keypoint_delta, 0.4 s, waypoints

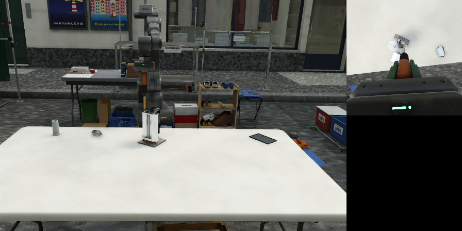R -157 383 1784, 0 100 2, -100 0 2, 30. Base. Camera 1518, 1 31 95, 100 -2 0

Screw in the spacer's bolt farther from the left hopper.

R502500501472500499531500498 B500500500
